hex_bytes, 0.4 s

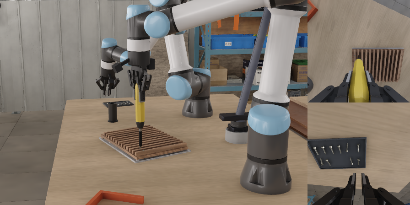R -253 468 2262, -10 95 30, -95 0 -31, 13. L -50 307 1442, 0 100 1, -50 -1 86, 29. Camera 539, 0 23 97, 100 0 0

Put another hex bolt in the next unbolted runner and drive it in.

800800800800800800DA77FD805809800800800C5F
